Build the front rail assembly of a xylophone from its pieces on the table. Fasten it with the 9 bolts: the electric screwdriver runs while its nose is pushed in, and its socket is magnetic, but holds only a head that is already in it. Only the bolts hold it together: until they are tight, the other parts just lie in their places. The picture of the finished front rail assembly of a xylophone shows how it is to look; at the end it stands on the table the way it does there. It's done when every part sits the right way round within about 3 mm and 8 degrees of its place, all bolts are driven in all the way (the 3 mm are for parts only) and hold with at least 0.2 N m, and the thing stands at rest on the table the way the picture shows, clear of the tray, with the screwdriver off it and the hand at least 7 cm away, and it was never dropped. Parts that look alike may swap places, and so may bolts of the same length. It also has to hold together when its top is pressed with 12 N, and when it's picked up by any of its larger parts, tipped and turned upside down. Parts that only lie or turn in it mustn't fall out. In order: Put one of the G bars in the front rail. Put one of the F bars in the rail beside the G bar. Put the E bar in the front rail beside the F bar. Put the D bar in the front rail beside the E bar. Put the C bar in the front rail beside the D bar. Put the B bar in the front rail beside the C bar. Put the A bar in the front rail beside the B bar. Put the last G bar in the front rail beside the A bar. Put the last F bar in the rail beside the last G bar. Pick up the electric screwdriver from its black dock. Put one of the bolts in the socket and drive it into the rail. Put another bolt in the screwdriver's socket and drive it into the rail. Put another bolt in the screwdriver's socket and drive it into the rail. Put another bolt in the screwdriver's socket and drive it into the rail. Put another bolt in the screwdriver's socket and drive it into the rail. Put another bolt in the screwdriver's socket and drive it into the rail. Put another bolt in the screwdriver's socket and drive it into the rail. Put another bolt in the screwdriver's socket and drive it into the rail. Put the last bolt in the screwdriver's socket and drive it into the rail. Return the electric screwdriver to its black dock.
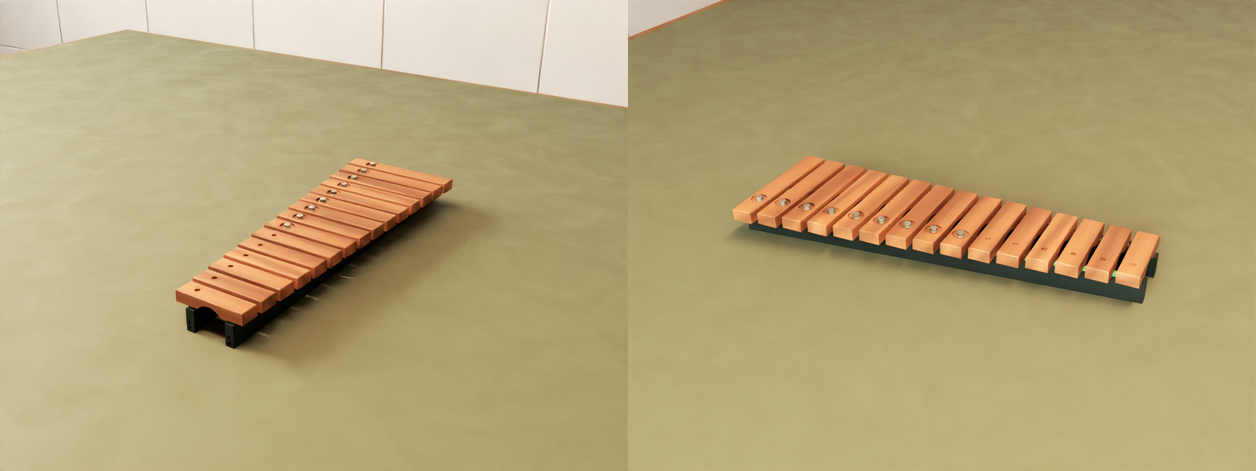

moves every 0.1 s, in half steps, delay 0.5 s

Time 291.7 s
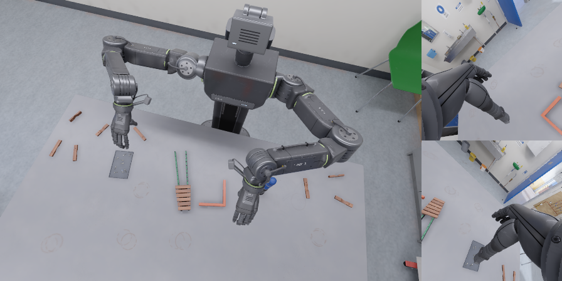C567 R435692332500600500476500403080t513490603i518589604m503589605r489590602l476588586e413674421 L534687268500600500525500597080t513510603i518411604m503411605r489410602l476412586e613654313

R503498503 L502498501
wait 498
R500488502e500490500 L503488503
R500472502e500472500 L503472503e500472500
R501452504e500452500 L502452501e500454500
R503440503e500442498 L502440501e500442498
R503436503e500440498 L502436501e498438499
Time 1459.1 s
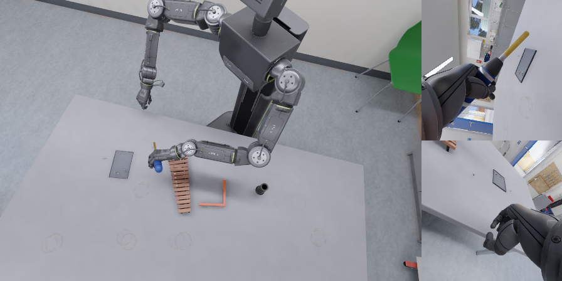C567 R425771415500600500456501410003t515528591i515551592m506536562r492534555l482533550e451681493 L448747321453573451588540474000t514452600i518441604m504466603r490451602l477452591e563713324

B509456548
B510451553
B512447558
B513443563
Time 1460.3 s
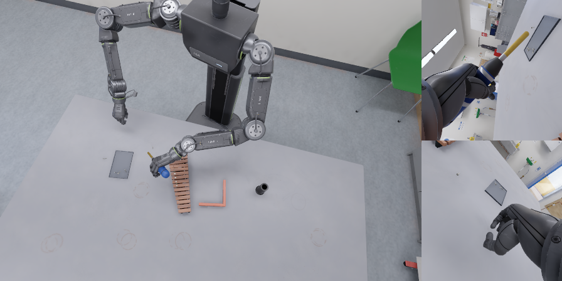C567 R396771389500600501492501400003t515528591i515551592m506536562r492534555l482533550e391681471 L453747310474573437591540509000t514452600i518441604m504467603r490451602l477452591e558713357

B513442563
B512447558
B510452553
L505496503 B509456547
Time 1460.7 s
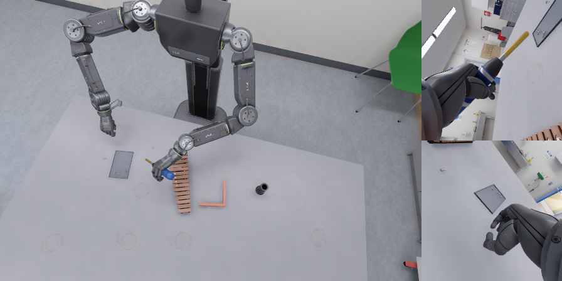C567 R386771373500600501511501401003t515528591i515551592m506536562r492534555l482533550e363681449 L457747306486573433588540526000t514452600i518441604m504467603r490451602l477452591e550713373

B507462541
B506469534
B505476526
B503482519
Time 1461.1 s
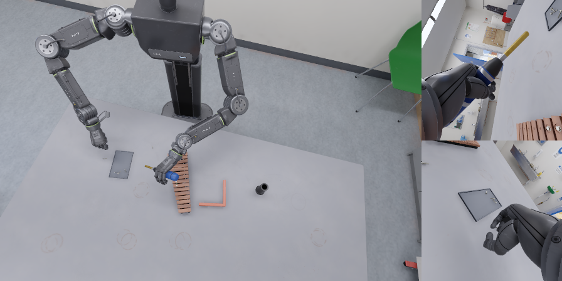C567 R378771353500600501532501405003t515528591i515551592m506536562r492534555l482533550e342681426 L461747302501573432580540544000t514452600i518441604m504467603r490451602l477452591e540713386

B502490511
hold
hold
hold
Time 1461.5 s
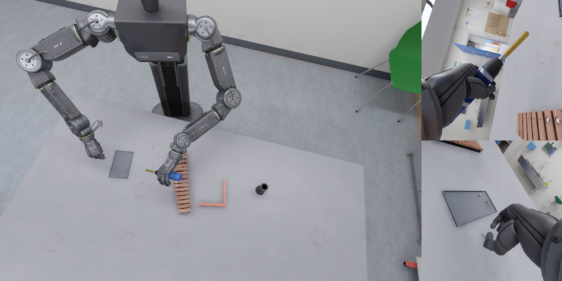C567 R376771340500600501544501410003t515528591i515551592m506536562r492534555l482533550e331681408 L465747300510573433574540554000t514452600i518441604m504467603r490451602l477452591e533713394

Lm501505497
hold
hold
Lm501504498
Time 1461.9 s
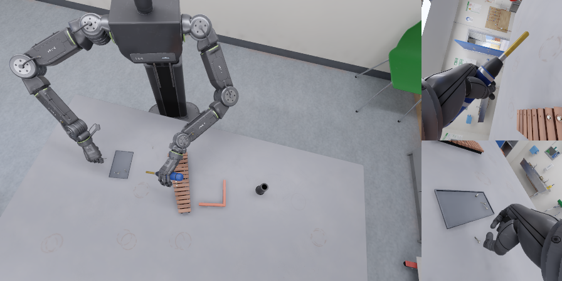C567 R376771336500600501547501412003t515528591i515551592m506536562r492534555l482533550e328681402 L466747300512573433572540557000t514452600i518441604m504467603r490451602l477452591e530713396

hold
hold
hold
hold
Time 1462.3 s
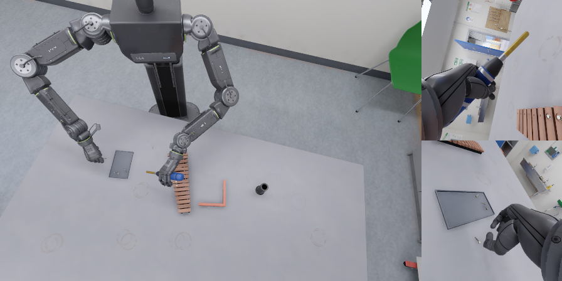C567 R376771336500600501547501412003t515528591i515551592m506536562r492534555l482533550e328681403 L466747300512573433572540557000t514452600i518441604m504467602r490451602l477452591e530713396

hold
Ll501501500
hold
hold
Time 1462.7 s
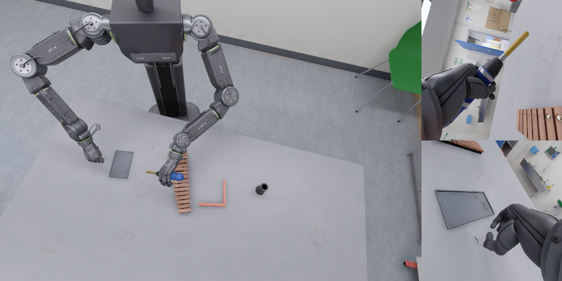C567 R376771336500600500547501412003t515528591i515551592m506536562r492534555l482533550e328681403 L466747300512573433572540557000t514452600i518441604m504467603r490451602l477452591e530713396

hold
Lm501504497
hold
hold
Lm500503499
hold
hold
Lt499489495m500503498
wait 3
Lt499488494
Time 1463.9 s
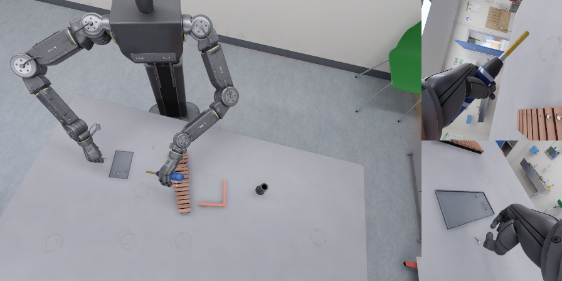C567 R376771336500600501547501412003t515528591i515551592m506536562r492534555l482533550e328681403 L466747300512573433572540557000t515452600i518441604m504466603r490451602l477452591e530713396

hold
Lm500503499
hold
hold
Lm500504498
Ll499500500
Lt498488494
hold
hold
Ll501500500
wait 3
R501504504
R498520507
R495538512500502500500
R493550514
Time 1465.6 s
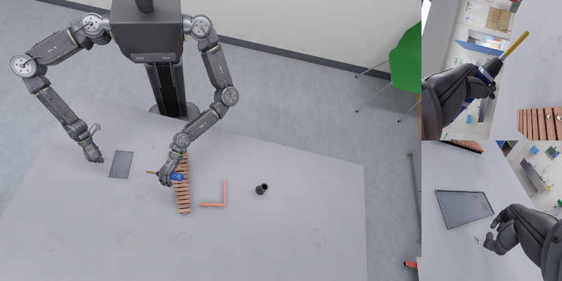C567 R376771336500600500547501412003t515528591i515551592m506536562r492534555l482533550e328681403 L466747300512573433572540557000t514452601i518441604m504466603r490451602l477452591e530713396

R494552516
R495544512500502500500
R498532507
Lm500505497
hold
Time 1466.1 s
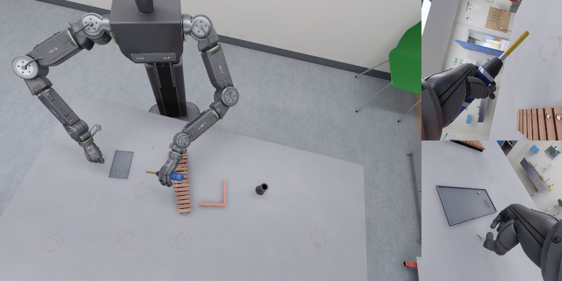C567 R375775337500600501547501412003t515528591i515551592m506536562r492534555l482533550e328683402 L466747300512573433572540557000t514452601i518441604m504466603r490451602l477452591e530713396

R503500503
Lm500504498
hold
Rt500501500i500499500
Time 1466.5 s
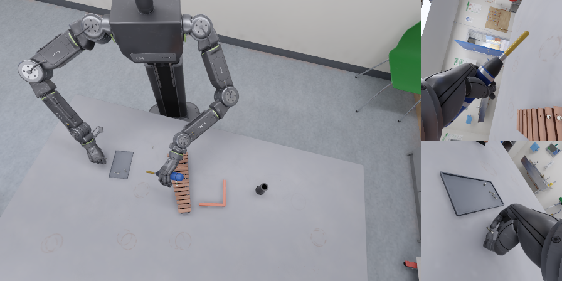C567 R374783339500600501546501411003t515528591i515551592m506536562r492534555l482533550e330688403 L466747300512573433572540557000t514452601i518441604m504466603r490451602l477452591e530713396

Rt500504499i500497499m500500499r500500499l500500499
Rt501506498i501495498m500500497r500500497l501500498
Rt501507497i501493497
R500498502t501506497m500500497l501500498
Ri501496499m500500497r500500498l500500498
Rr500500498
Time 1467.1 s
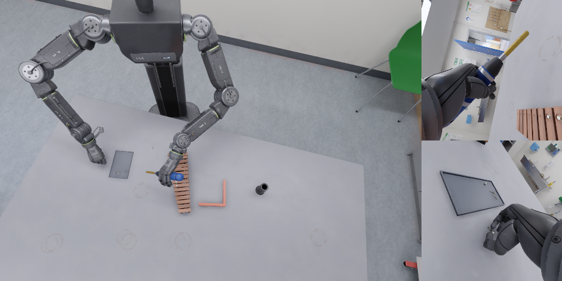C567 R374783339500600501546501411003t515528591i515551591m506536562r492534555l482533550e330688403 L466747300512573433572540557000t514452601i518441604m504466603r490451602l477452591e530713396

Rt500503499m500500497r500500498l500500498
Rt500502500i500498500r500500498
Rt499501500i499499500m500500498r500500498l500501498
Rt499500500i499500500m500501499r500501499
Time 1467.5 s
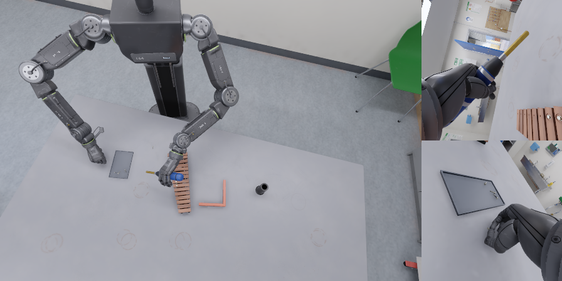C567 R374783339500600501546501411000t515534589i516546589m506536559r492533553l483533548e330689403 L466747300512573433572540557000t514452601i518441604m504466603r490451602l477452591e530713396

Rt500499500i500501500m500501501
Rm500500502r500501501l500500501
Rt500500501i500500501m500500503r500500502l500500502
Rt500499501i500501501m500500503r500500503
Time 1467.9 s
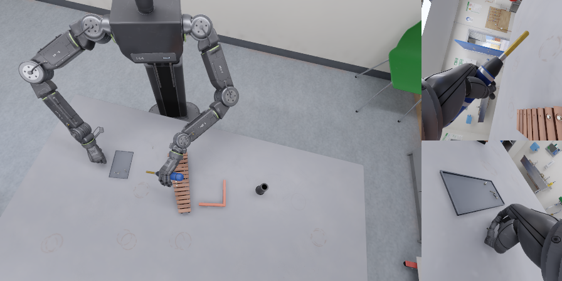C567 R374783339500600501546501411000t515534589i516545590m506536556r492533551l482533546e330688403 L466747300512573433572540557000t514452601i518441604m504466603r490451602l477452591e530713396

Rt499498501i499502501m500500505l500500502
Ri499503501m500500505
Rm500499503r500500502
Rt500499500m499500502l500500501
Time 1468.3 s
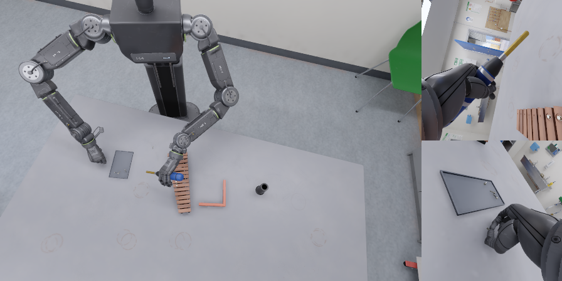C567 R374783339500600501546501411000t515533589i516546590m506537556r492534550l482534545e330688403 L466747300512573433572540557000t514452601i518441604m504466603r490451602l477452591e530713396

Ri499502501r500500503l500499503
hold
hold
hold
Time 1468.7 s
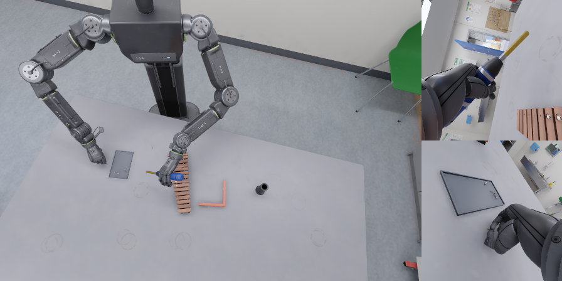C567 R374783339500600501546501411000t514531590i515547591m506537561r492534552l482534547e330688403 L466747300512573433572540557000t514452601i518441604m504466603r490451602l477452591e530713396

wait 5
Ri499502501 Li500502500
Ri499502502
hold
Rt500501500i500500501
Rt500504500i500496500
R502504501i501495500
Rt500504500
R501504504t500501500i500498500
Rt500501499i500499499m500500499r500500499l501500499
Rt500503498i500497498m501500497r500500497l501500498
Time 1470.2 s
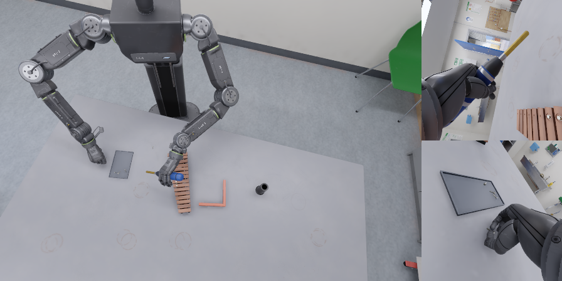C567 R374783339500600501546501411000t514531590i515548592m505537563r492534556l482533550e330688403 L466747300512573433572540557000t514452601i518441604m504466603r490451602l477452591e530713395

Rt501503498
Rm500500497l500500498
Rm500500497r500500498l500500498
Rr500500498l500500498
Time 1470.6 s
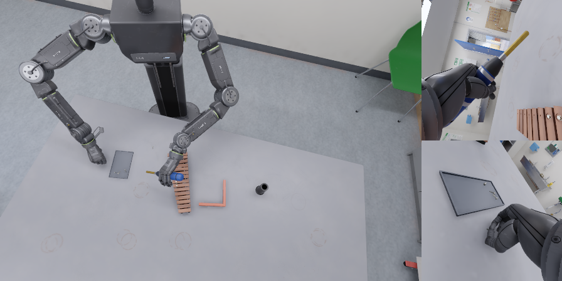C567 R374783338500600501546500411000t514534591i516545591m505536562r492534556l482533550e330688402 L466747300512573433572540557000t514452601i518441604m504466603r490451602l477452591e530713396

Rm500500497r500500498l500500498
Rr500500498
Rl500501498
Rm500501499r499501498
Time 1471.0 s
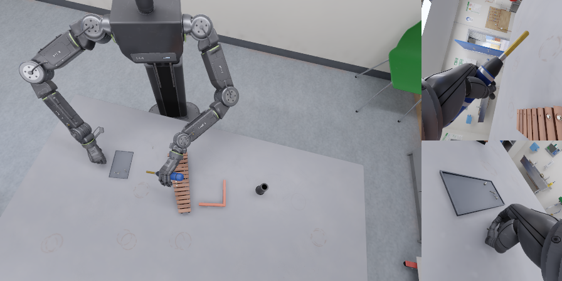C567 R374783338500600501546501411000t515534589i516545591m505537559r492534553l482533548e330689402 L466747300512573433572540557000t514452601i518441604m504466603r490451602l477452591e530713395

Lt498488494
Rl500501499
hold
hold
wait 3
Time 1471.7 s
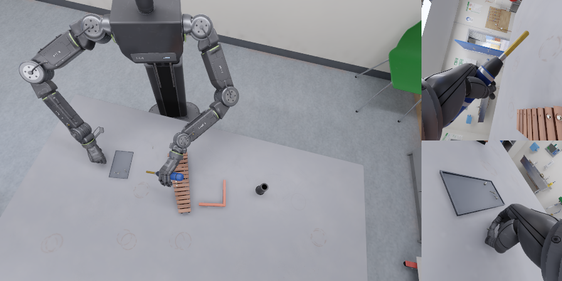C567 R374783338500600501546501411000t515534589i516545591m505538555r491535549l482534544e330689402 L466747300512573433572540557000t514452601i518441604m504466603r490451602l477452591e530713395

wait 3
R501502504499500502500
R501500506496500509500
R503500505492500517500
R503498505488500524500
R505494505487500528500
R505492505485500529500
R505488505485500531500
R507482504482498534500
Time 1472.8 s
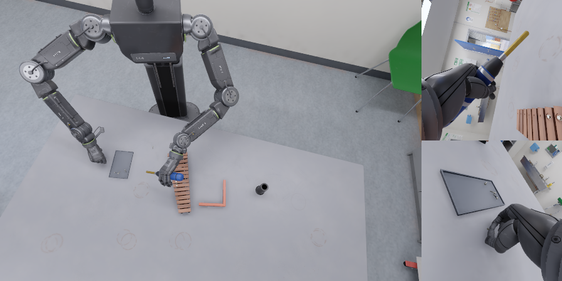C567 R374783338497600499546501411000t515534589i516545591m505538555r491535549l482535544e330689403 L466747300512573433572540557000t514452601i518441604m504466603r490451602l477452591e530713395

R508476506480496536500
R510474514481484532500
R510478522484474525500
R511486528488462518500
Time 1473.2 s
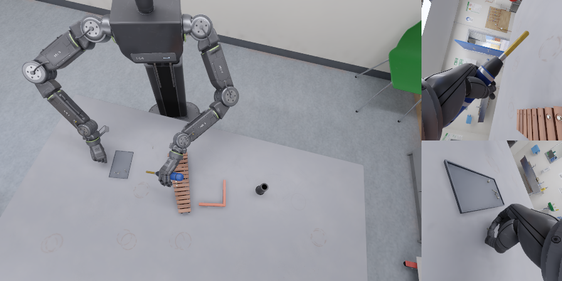C567 R374783339482598492546501411000t515534590i516545591m505538555r491535549l482535544e330692405 L466747300512573433572540557000t514452601i518441604m504466603r490451602l477452591e530713395

R510492530490456511500
R509494529493454506500
R510494530497454503500
R510496530499454502500
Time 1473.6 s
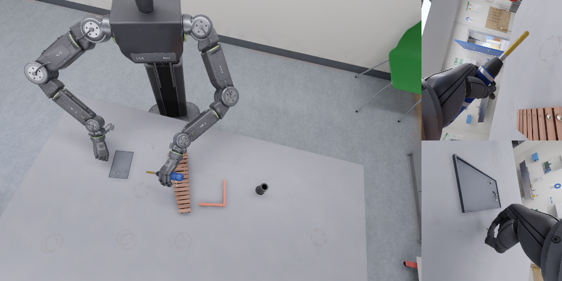C567 R375779340464591480550501413000t515534590i516545591m505538555r491535549l482535544e331694406 L466747300512573433572540557000t514452601i518441604m504466603r490451602l477452591e530713395

R510496530500454500500
R508498531500454500500
R508498531500452500500
R507498529500452500500
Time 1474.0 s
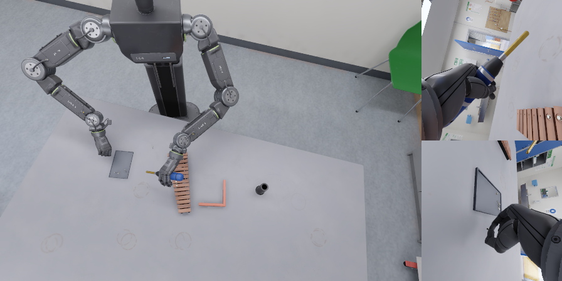C567 R376777344465587466570500429000t515534590i516545591m505538555r491535549l482535544e328692410 L466747300512573433572540557000t514452601i518441604m504466603r490451602l477452591e530713396

R509498529500452500500
R509498529500454500500
R509498529500454500500
R509498529500454498500
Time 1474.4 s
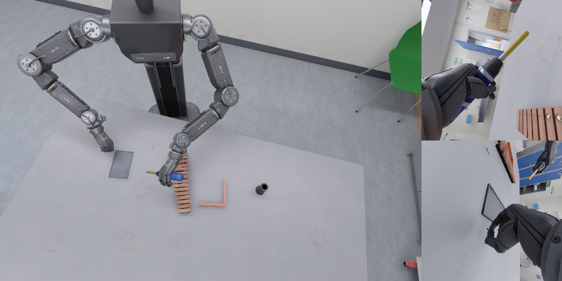C567 R378777348475587457587500451000t515534590i516545591m505538555r491535549l482535544e326688413 L466747300512573433572540557000t514452601i518441604m504466603r490451602l477452591e530713395

R507498529500454500500
R507500529500452500500
R509500529502452500500
R509500527502454500500e503498489
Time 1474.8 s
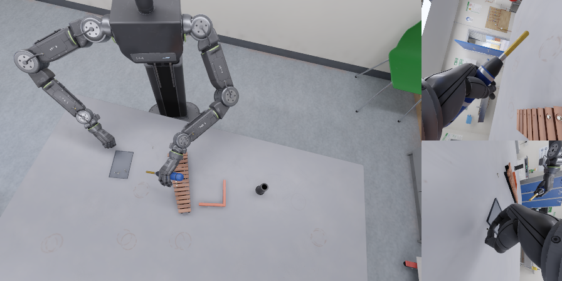C567 R380777352486587452597501474000t515534590i516544591m505538555r491535549l482535544e324685414 L466747300512573433572540557000t514452601i518441604m504466603r490451602l477452591e530713395

R509498527500454500500
R507498527500454500500t500503499
R507498527500452500500
R509498527500454500500
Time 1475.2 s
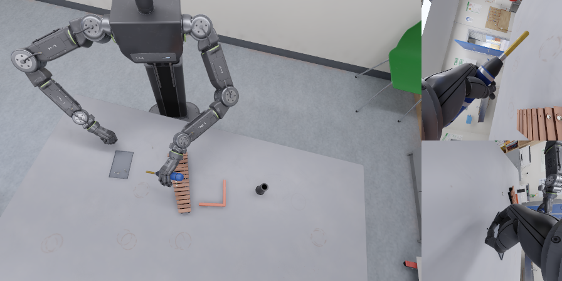C567 R382776357500586450600500502000t515534590i516544591m505538555r491535549l482535544e324682412 L466747300512573433572540557000t514452601i518441604m504466603r490451602l477452591e530713395

R509500527500454500500
R511500526500454500500
R509498527500452502500
R509498527500452502500
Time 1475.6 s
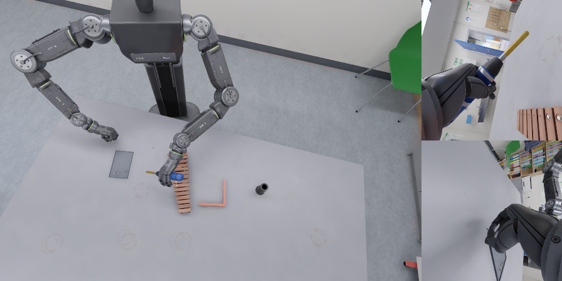C567 R384777362516586452595500533000t515534590i516544591m505538555r491535549l482535544e324682411 L466747300512573433572540557000t514452601i518441604m504466603r490451602l477452591e530713395

R511498526502454501500
R512500524503454503500
R512504524506456507500
R511510520512462515500
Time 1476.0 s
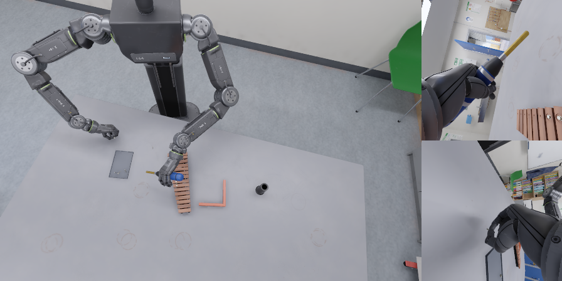C567 R385777366529586458582500558000t515534590i516544591m505538555r491535549l482535544e325682409 L466747300512573433572540557000t514452601i518441604m504466603r490451602l477452591e530713395

R510516516517472525500e533504444
R508520508521484534500
R507522502523492540500
R506518499523498542500
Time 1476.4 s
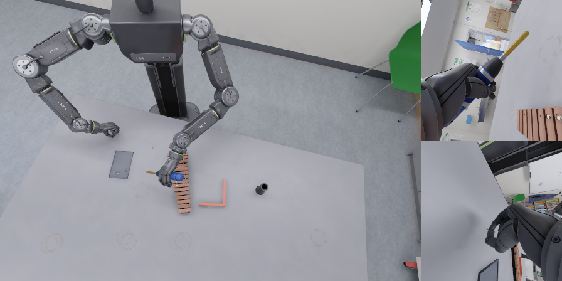C567 R387777371538587469562500578000t515534590i516544591m505538555r491535549l482535544e327683405 L466747300512573433572540557000t514452601i518441604m504466603r490451602l477452591e530713395

R505514497521500540500
R506508499520500536500
R506506500516500531500t500502499i500498499
R504502501511500520500t500501500i500499500
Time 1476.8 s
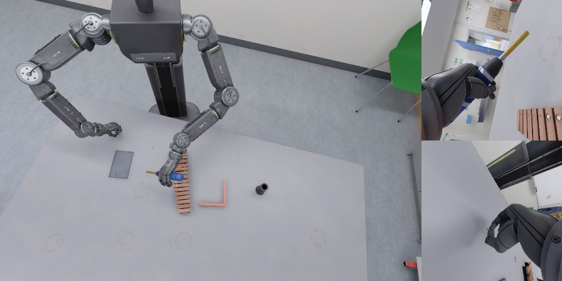C567 R389780374529594484549500587000t515535590i516544591m505538555r491535549l482535544e332684397 L466747300512573433572540557000t514452601i518441604m504466603r490451602l477452591e530713395

R502500501505500511500t500499500i500501500
R500500502t500498500i500502500
Rt500497500i500503500
Rt500497500i499503500
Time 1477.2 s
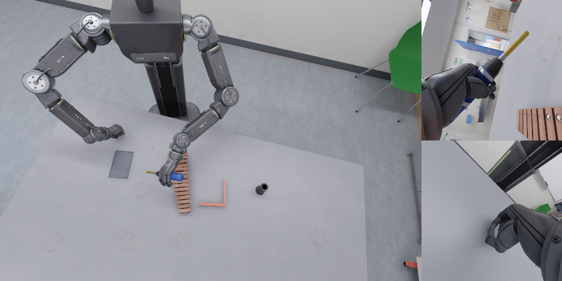C567 R389783373507600496549500587000t515535590i516544591m505538555r491535549l482535544e339685388 L466747300512573433572540557000t514452601i518441604m504466603r490451602l477452591e530713396

Rt500497500i499503500m500499502r500500502l500500501
Rm500499503
Rt500497500i500503500m500500502
R500496502m500500502r500500501l500500501
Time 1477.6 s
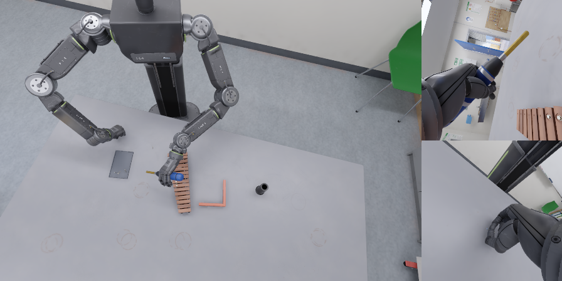C567 R389783373500600500549500587000t515534590i516545591m505538555r491535549l482535544e343685384 L466747300512573433572540557000t514452601i518441604m504466603r490451602l477452591e530713396

R500488502m500500502r500500502l500500501
R499474502m500500503
R499458502t500499501m500500503l501498503
R500446502r500500502
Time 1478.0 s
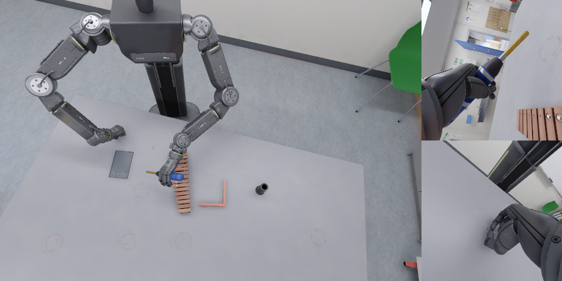C567 R389783373500600500549500587000t515531590i515549591m505537557r491535550l482535545e343685384 L466747300512573433572540557000t514452601i518441604m504466603r490451602l477452591e530713396

R500444502i499500501m500500502 Lm500503499
R500460502l500500502 Li501503500
Rr500500501 Lm500504498
hold
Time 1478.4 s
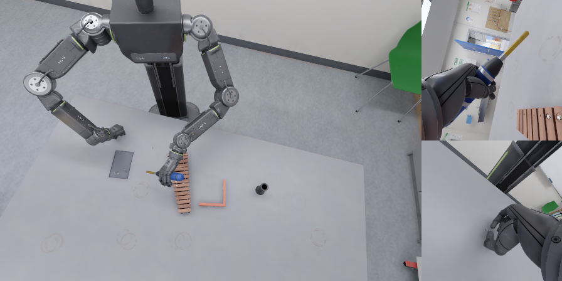C567 R388781373500600500549500587002t515529590i515551591m505537560r491535552l482534546e342684385 L466747300512573433572540557000t514452601i518441604m504466603r490451602l477452591e530713396

R502498501 Li500503499
Rr500499501
hold
Li500502500
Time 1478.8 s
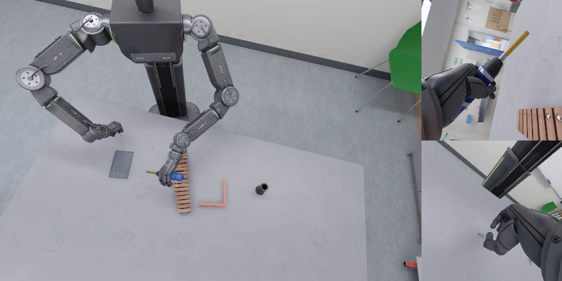C567 R388773373500600499549501587003t514528591i515551592m506537562r491535554l482533549e338679387 L466747300512573433572540557000t514452601i518441604m504466604r490451602l477452591e530713396

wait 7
Ll501501499
hold
hold
hold
hold
hold
hold
Lm500505497l499500500
hold
Lt499488494
Lm500504498l500501500
hold
hold
hold
hold
hold
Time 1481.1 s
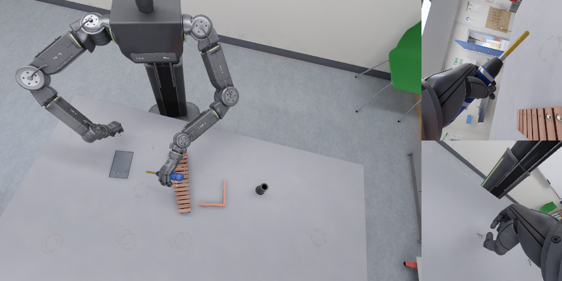C567 R388773373500600500549500587003t514528591i515551592m506537562r491534555l482533550e338679387 L466747300512573433572540557000t514452601i519441604m504466603r490451602l477453590e530713396

hold
hold
hold
hold
hold
Ll501500500
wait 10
Lm500505497l499500500
hold
Li499503500
Lm500504498l500501500
hold
hold
Li500504499
hold
hold
hold
Li500502500
R511500503499504496500 L500496502
R532502504499512490500 L500494498
R555504506498520484500 L496494493498502500500
R576506507496528476500 L493494487498504500500l501500500
R585504509495534472500 L491494482496506501500
R587500509497538472500 L490492478496506501500
R584496507497540472500 L487492472494506501500l500501500
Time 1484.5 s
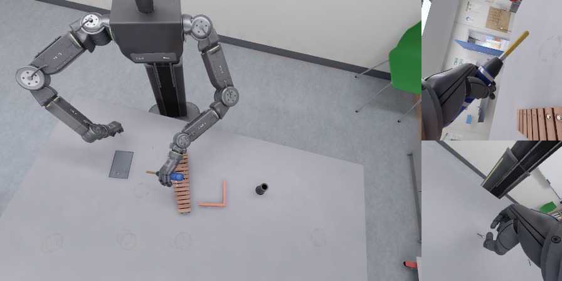C567 R389773373501600500549500587003t514528591i515551592m506537562r491534555l482533550e338679387 L466747300512573433572540557000t514452601i518441604m504466603r490451602l477452590e530713396

R581492502499540473500 L482492470494508501500
R574490498499542473500 L478490464492508502500
R569486495500542475500 L478490462492510502500
R562486492502542477500 L476490463490512502500
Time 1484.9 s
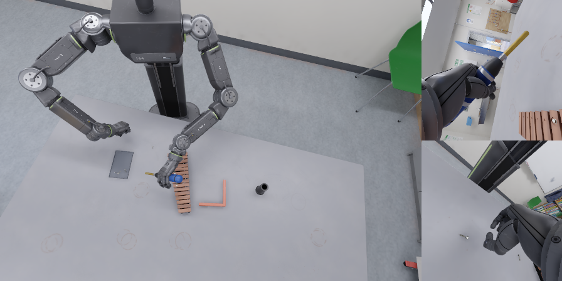C567 R400774374512599497561495579003t514528591i515551592m506537562r491534555l482533550e339682387 L465746297511572432573541555000t514452601i518441604m504466603r490451602l478452590e529713394

R557484489502544477500 L473488468490512501500
R550482487503544479500 L471490476490512501500
R545480484503544481500 L469488485490514502500
R539480484506544482500 L468488498488514503500t498488494
